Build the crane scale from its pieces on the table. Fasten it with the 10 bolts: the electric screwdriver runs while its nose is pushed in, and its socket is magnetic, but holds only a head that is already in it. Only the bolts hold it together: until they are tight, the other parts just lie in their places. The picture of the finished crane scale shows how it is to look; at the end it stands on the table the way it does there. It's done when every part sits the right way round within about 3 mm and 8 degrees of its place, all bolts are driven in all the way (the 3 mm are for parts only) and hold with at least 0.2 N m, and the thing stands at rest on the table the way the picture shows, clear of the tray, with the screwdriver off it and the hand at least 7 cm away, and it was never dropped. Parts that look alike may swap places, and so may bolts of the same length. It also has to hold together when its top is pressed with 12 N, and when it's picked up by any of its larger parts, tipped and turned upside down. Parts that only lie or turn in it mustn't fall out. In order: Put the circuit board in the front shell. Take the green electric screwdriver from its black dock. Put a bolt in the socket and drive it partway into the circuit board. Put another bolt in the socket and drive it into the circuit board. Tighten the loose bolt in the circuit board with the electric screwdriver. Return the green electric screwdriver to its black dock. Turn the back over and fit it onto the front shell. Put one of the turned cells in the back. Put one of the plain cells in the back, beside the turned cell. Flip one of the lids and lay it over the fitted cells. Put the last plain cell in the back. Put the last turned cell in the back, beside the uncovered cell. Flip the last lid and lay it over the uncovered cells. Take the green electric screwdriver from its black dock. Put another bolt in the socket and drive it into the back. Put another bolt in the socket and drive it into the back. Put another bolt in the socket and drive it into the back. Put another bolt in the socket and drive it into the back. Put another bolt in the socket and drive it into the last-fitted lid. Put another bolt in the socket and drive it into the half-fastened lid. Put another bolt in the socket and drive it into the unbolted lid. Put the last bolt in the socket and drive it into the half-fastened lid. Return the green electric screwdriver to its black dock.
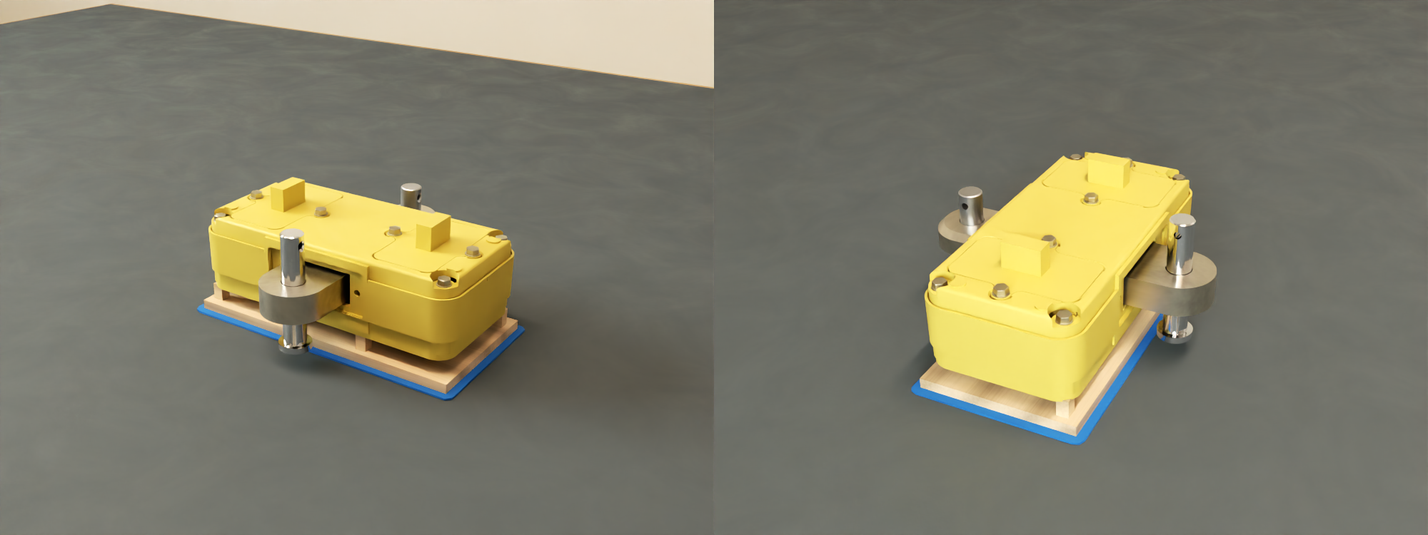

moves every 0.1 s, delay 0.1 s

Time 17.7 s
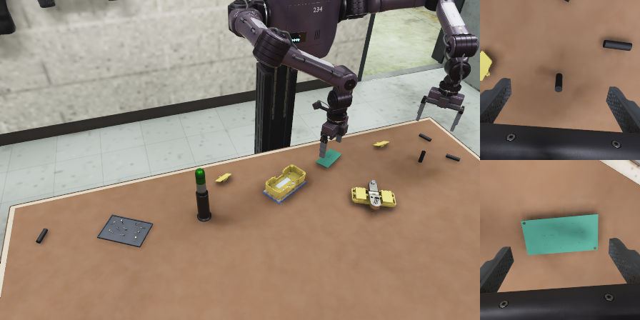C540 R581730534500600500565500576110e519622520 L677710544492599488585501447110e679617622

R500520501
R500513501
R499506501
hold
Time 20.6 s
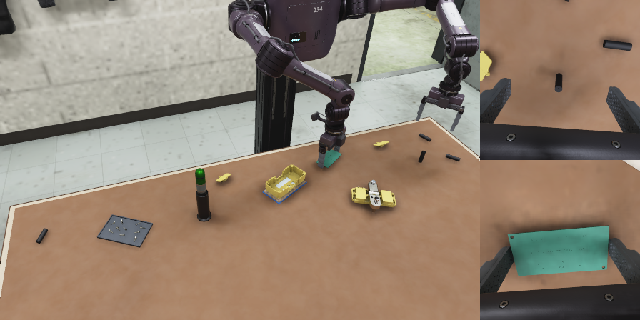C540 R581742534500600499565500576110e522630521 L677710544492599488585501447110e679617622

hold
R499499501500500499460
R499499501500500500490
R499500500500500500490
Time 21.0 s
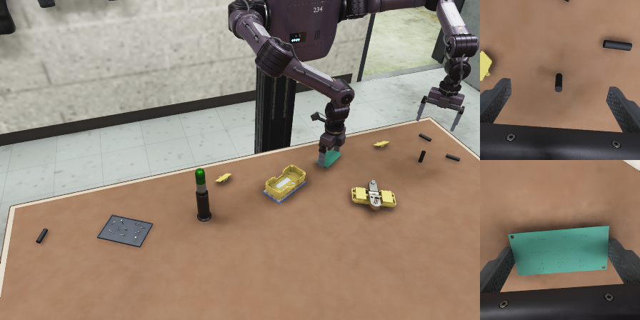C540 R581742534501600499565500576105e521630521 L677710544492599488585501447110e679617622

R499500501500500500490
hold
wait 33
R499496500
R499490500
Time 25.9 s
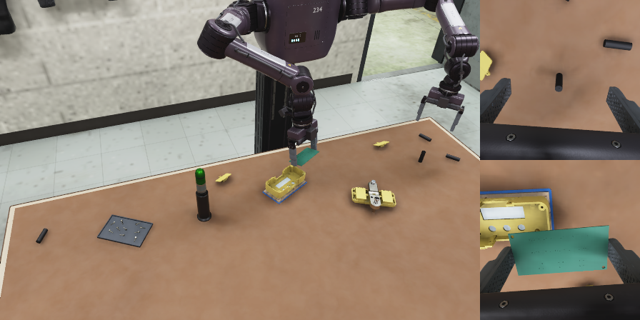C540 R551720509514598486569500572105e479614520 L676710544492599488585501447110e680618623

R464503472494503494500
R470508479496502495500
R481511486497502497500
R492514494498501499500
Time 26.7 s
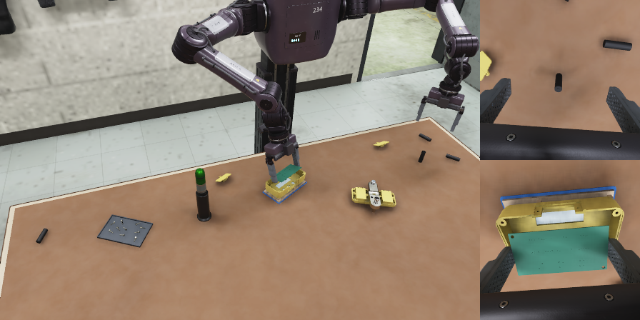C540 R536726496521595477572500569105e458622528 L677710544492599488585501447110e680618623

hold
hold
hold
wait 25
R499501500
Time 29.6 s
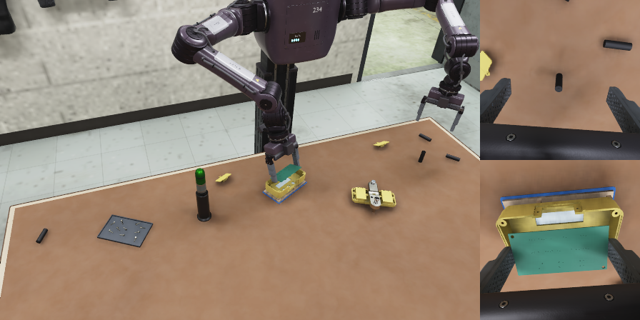C540 R536726496521595477572500569105e458622528 L676710544492599488585501447110e680618623

R499506500
R500511501
R500513501
R499513501
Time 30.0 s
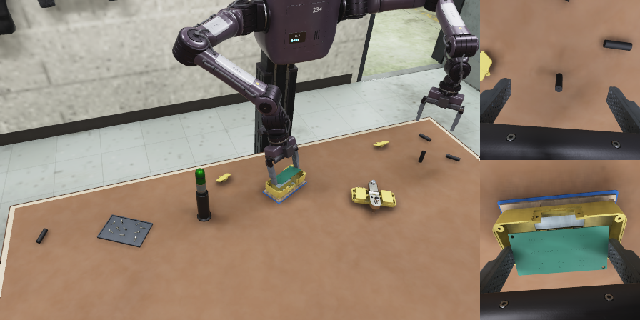C540 R536730496521595478572500569105e459623528 L676710544492599488585501447110e680618623

R499512502
R499511501501500501500
R499509501503500503500
R499505501505500504500
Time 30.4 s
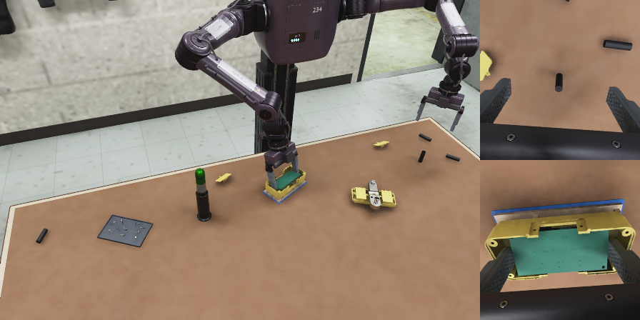C540 R536735497520596479572500569105e461626526 L676710544492599488585501447110e680618623

R499503500506500506500
R499502501507500507500
R499501502507500507500
R499501501506500506500
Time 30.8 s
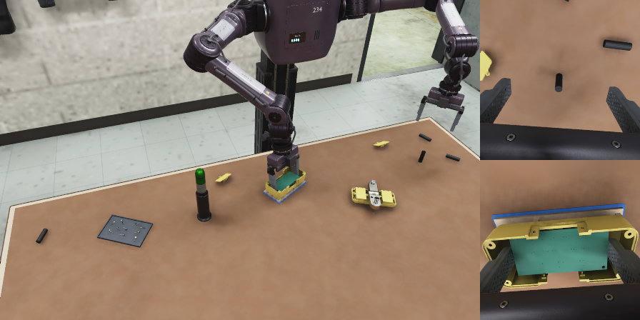C540 R536737497511599488572500569105e468626523 L677710544492599488585501447110e680618623

R499501501506500506500e521498492
R499501501506500506500
R499500501505500505500
R499499501504500503500
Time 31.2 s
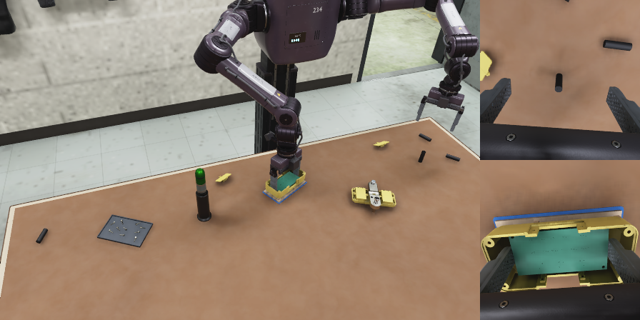C540 R536738497502600497572500569105e476626520 L677710544492599488585501447110e680618623

R499499501502500502500
hold
hold
hold
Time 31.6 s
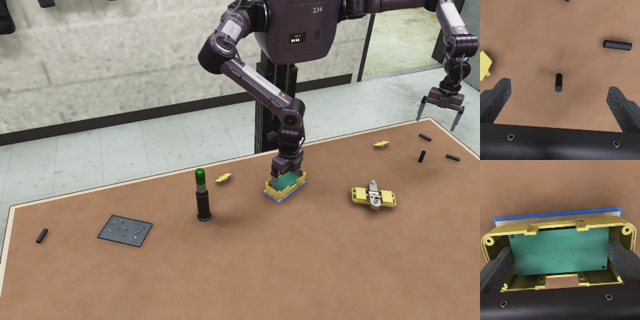C540 R536737497500600500572500569105e479626519 L677710544492599488585501447110e680618623

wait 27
R498500500
hold
hold
R499501500
R499502501
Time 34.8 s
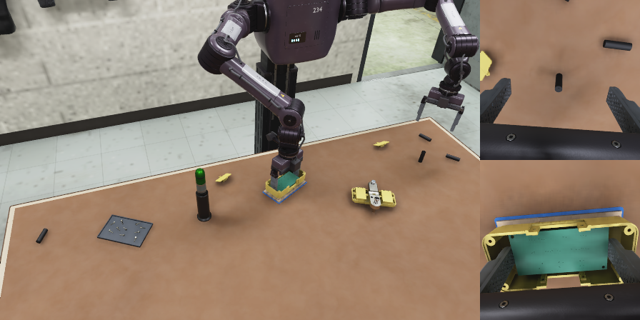C540 R536738497500600500572500569105e479626519 L677710544492599488585501447110e680618623

R499503501
R499503501500500499500
hold
hold
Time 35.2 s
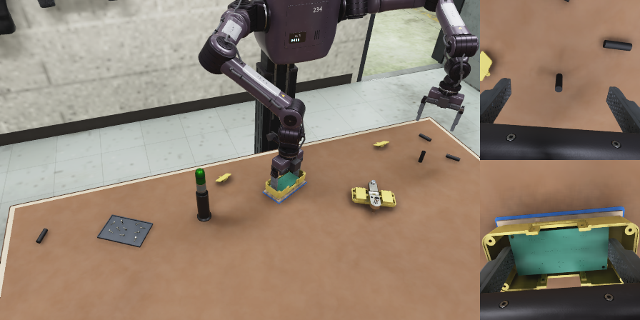C540 R536738497499600499572501569105e479626519 L677710544492599488585501447110e680618623

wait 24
R500502502
R500502503501500498500
hold
hold
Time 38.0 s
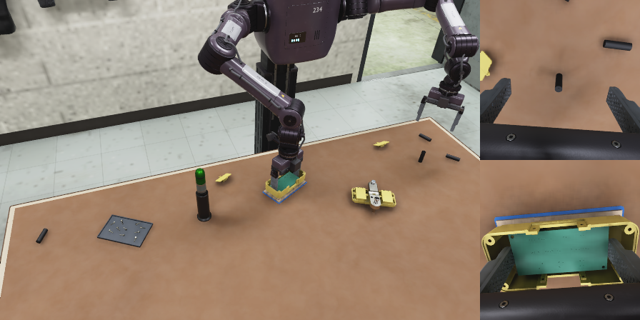C540 R536738497500600500572500569105e479626519 L677710544492599488585501447110e680618623

hold
R500503503
hold
hold
hold
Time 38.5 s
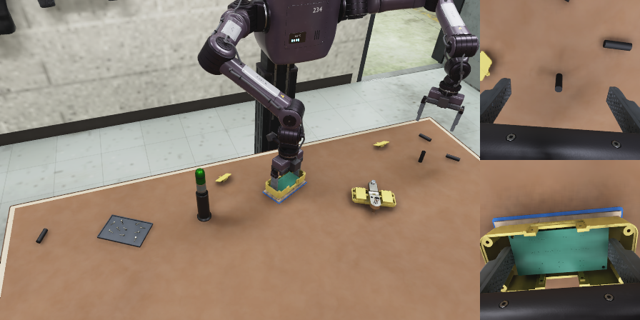C540 R536738497500600500572500569105e479626519 L677710544492599488585501447110e680618623

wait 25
R499501502500500499514
hold
hold
hold
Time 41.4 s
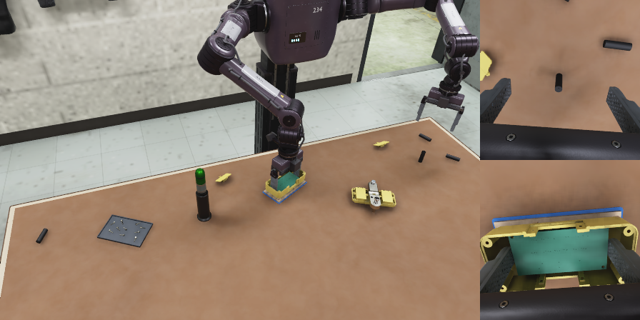C540 R536738497500600500572500569110e479626519 L677710544492599488585501447110e680618623

hold
hold
hold
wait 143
R499495500 L499494501
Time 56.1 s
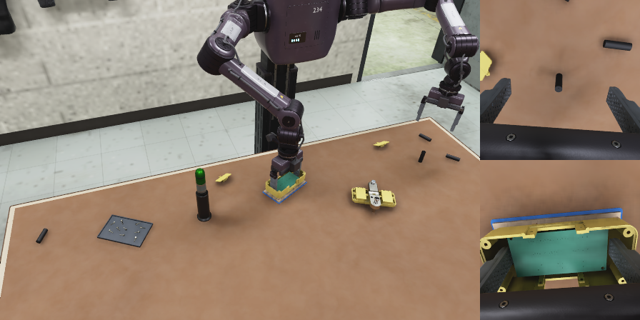C540 R536739497501600500572499569110e478626519 L677710544492599488585501447110e680618623

R500490501 L499487501
R500485501 L496477500
R498483501 L492469499
R498481500 L486464497
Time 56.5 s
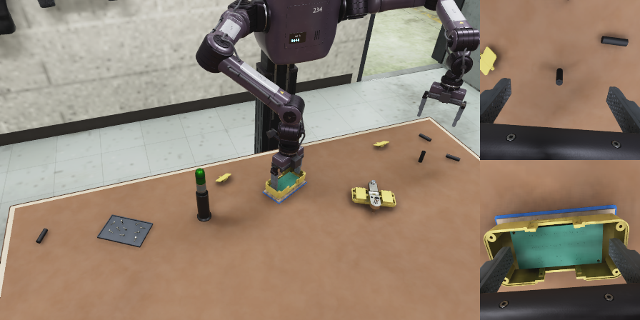C540 R536734497501600500572499569110e477625520 L676703544492599488585501447110e680617624

R498480501e499488501 L480461494501501499495
R491478505 L470469489501504499500
R481478510500498500475 L462481486501506499489e495484476
R474482513500493500500 L456491485501508499500
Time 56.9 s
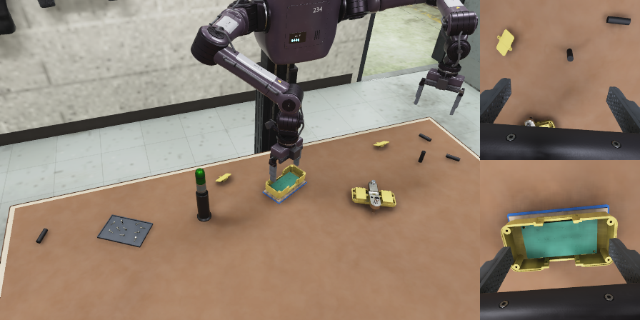C540 R534725499501600500572499569110e474619521 L666689540492599489583500444109e679613621

R471488514500487500460 L453496484501509499491
R471491515501483501460 L452499483501509499500
R472491515501482501460 L451499483501509499494e484481462
R473490515500482500460 L451499483501509499500
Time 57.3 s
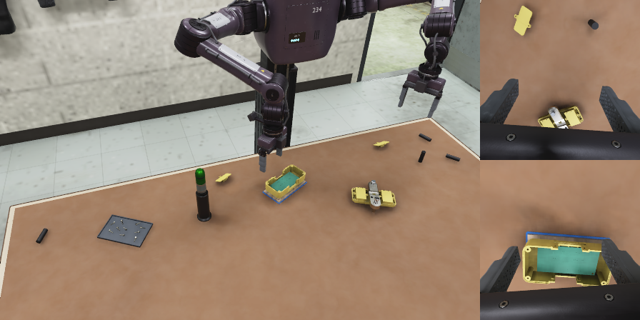C540 R522719505500600500556499583086e462616527 L645687532493599492574500433087e676608608

R472490515500481500460e473502519 L453498484501509498494e479485461
R473491515500482500460 L453499484501509499500
R476493514500484500460 L453498482500509499495
R483495510500488501460 L454499482501509499500e471493462
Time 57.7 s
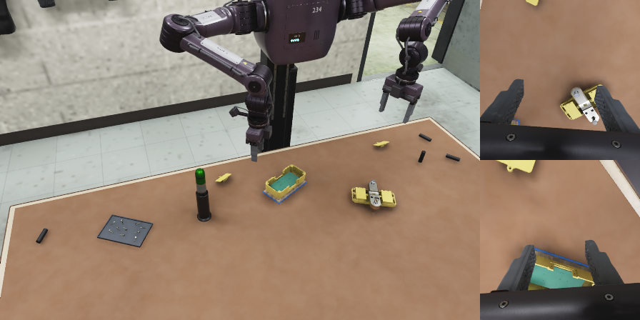C540 R510716511501600500531499595049e449616536 L625687524495600495565499424076e667601592

R489496506500492501467 L455499482501509499494
R495498503 L455499482501509499500
R499499502500499500500 L454499482501509499494
L453500483501509499500e459497469
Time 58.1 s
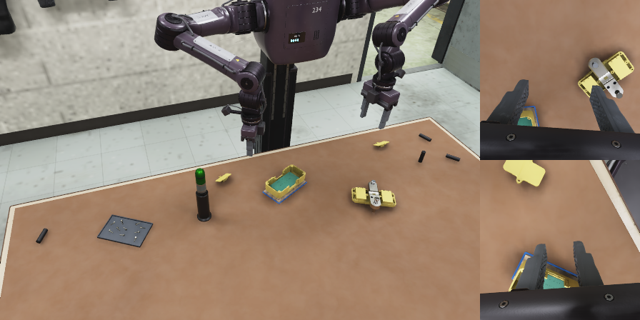C540 R506715512500600500522500598029e444617540 L604687516496600497553500415065e653598576

L453499483500509499494
L453499483500509499500
L454499484500509499495
L457500485501509499500
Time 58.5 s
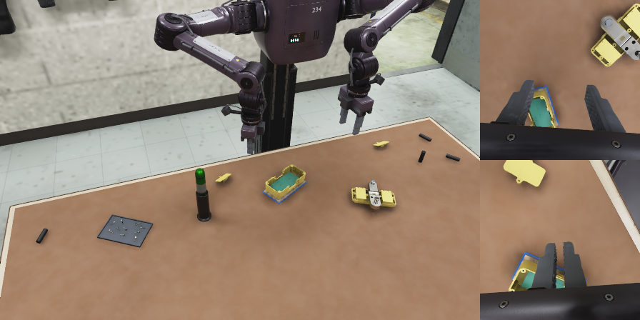C540 R506715513500600500521500598008e444617540 L583687507498600499541500409053e635597563

L462499485501508499500
L472499489500506499500
L483499494499504499500
L492499498
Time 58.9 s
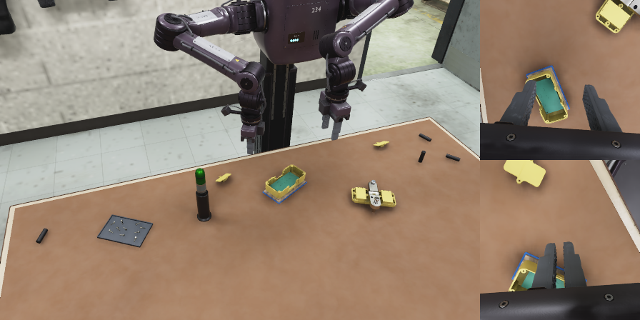C540 R505715512500600500521500598008e444616540 L568687501500600501531501405053e616599557

L498499501500500501503
L501499502500500501500
hold
L500499501500500500496
